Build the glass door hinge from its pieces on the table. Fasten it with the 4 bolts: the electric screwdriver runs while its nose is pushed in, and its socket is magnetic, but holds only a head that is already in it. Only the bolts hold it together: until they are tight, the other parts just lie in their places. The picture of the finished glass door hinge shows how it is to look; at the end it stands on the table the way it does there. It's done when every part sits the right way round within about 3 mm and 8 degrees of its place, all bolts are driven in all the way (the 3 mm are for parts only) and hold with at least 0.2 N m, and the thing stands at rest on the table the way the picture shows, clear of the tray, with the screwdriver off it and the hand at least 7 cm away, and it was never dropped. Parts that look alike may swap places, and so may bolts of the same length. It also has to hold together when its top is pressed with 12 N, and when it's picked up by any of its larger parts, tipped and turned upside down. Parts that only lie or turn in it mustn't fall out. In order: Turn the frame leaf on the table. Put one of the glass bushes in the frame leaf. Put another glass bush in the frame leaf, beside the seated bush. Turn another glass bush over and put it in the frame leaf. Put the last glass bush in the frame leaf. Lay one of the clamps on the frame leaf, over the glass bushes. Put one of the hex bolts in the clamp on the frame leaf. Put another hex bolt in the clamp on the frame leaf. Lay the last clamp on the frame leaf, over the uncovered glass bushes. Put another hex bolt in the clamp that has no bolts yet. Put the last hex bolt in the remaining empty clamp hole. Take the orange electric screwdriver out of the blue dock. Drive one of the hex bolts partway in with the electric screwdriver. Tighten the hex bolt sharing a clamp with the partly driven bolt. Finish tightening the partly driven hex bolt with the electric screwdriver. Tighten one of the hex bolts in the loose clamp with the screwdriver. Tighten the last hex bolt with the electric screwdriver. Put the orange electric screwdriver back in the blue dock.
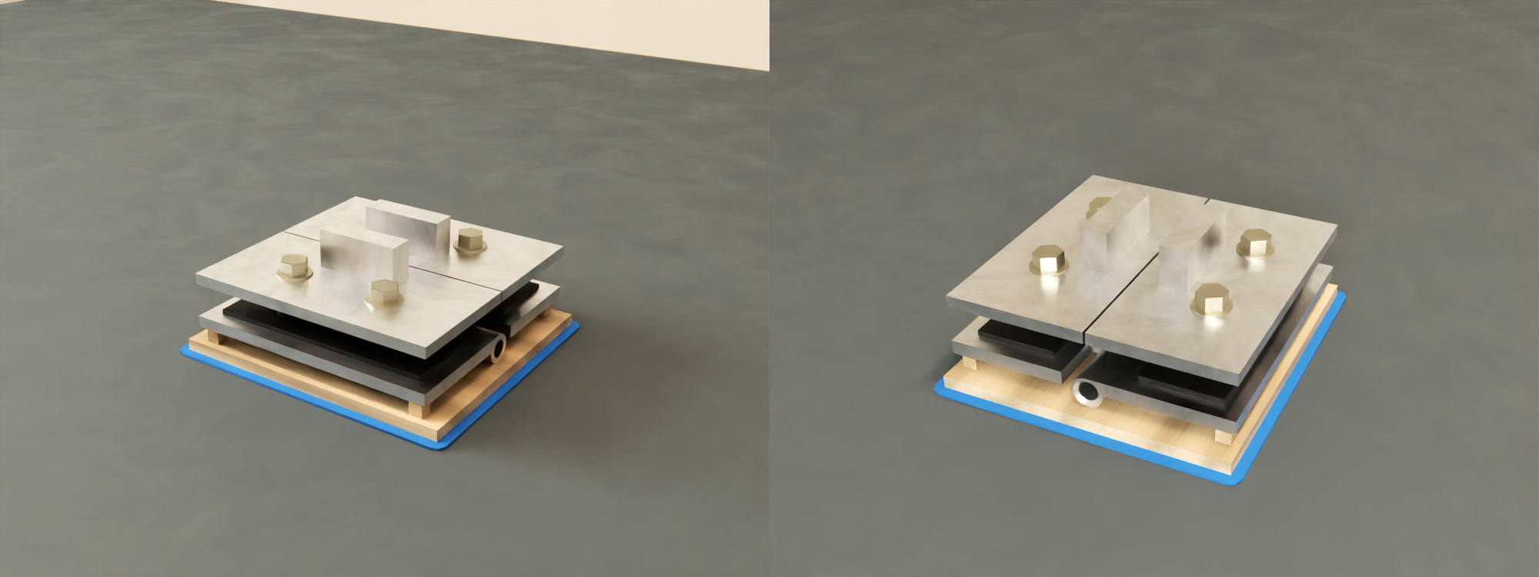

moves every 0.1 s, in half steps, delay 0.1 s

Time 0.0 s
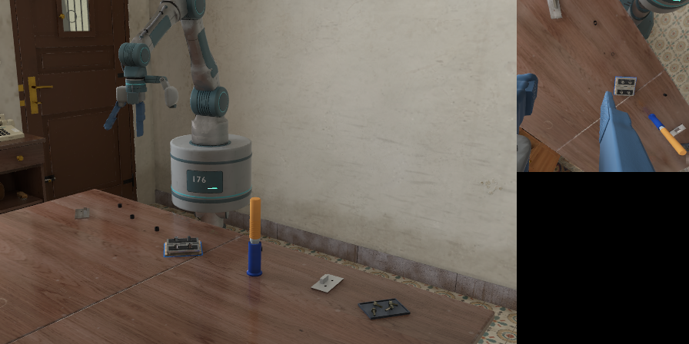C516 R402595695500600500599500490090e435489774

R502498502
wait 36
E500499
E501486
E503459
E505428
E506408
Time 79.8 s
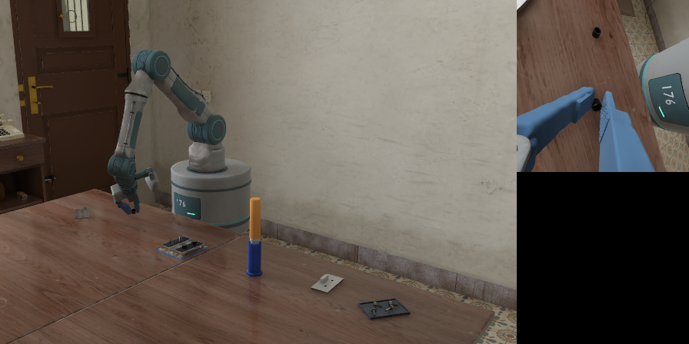C516 R384681755500580560590473536015e406543750

R498488503525476517500
R499490502524476518500
R497490500520476519500
R497490500519476520500
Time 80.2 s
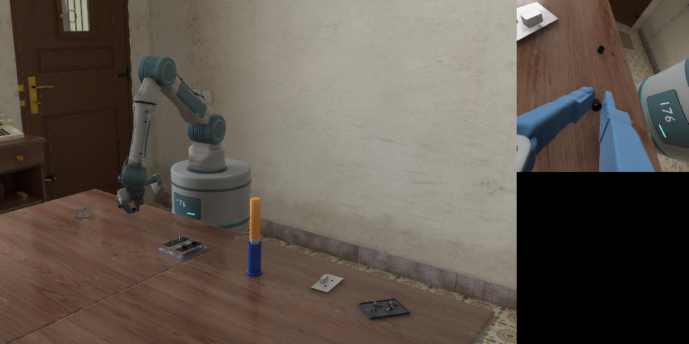C516 R383679755479567571585477547015e413548742

R497490500521476521500
R499492499520476522500
R497492497518476522500
R498492497517476522500
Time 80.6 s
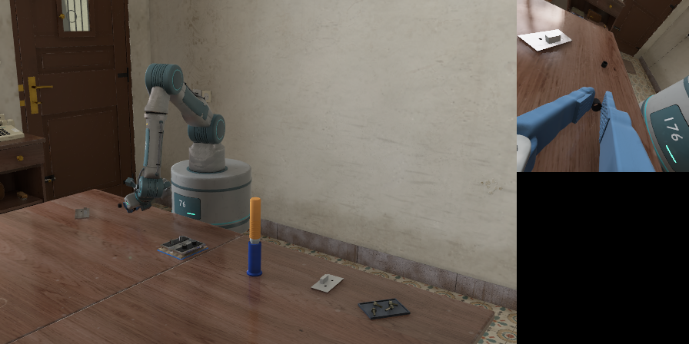C516 R383678755457551574579482558015e420554734

R498494497514476524500
R496498498513476525500
R496502500513478523500
R496508502508484516500
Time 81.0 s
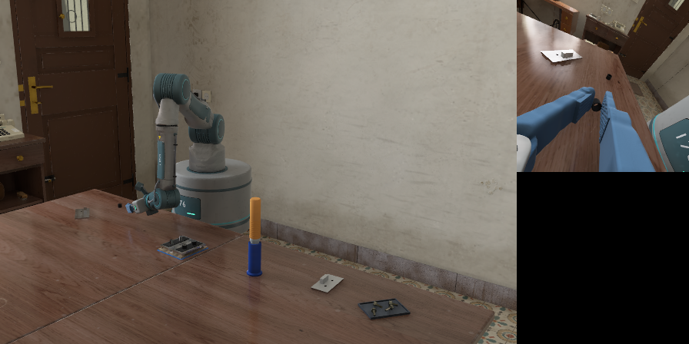C516 R382677753437534570571488570015e427561727

R498516501504492509500
R499522503502496504500
R501526502
R501516502
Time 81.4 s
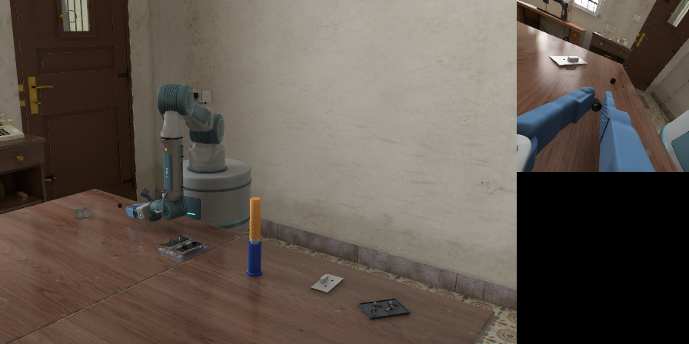C516 R382680753429525566566490575015e430569722

hold
hold
hold
R501498502
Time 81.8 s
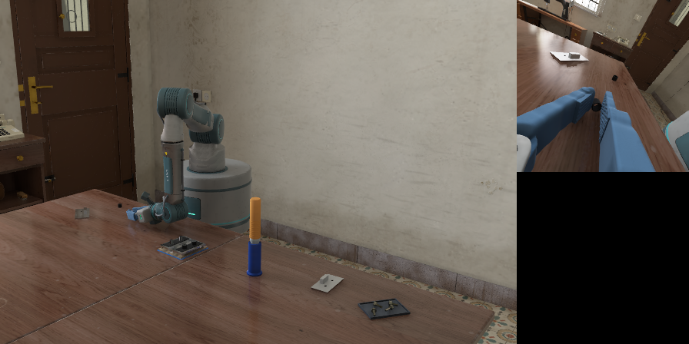C516 R382683753429526566566490575015e430571722

hold
R501502502
R499506503
R499508503
R501508502
R499498503
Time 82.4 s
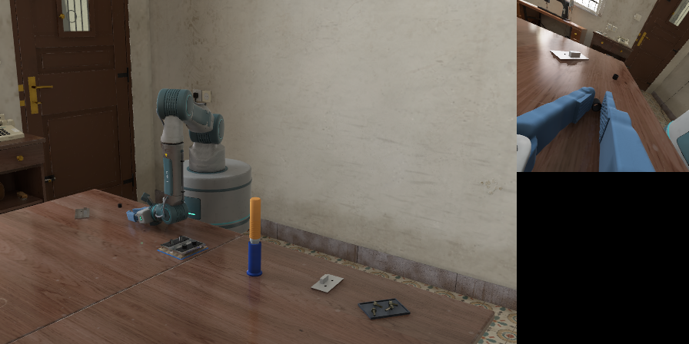C516 R382684753429525566566490575015e430573721

hold
R501498502
hold
hold
hold
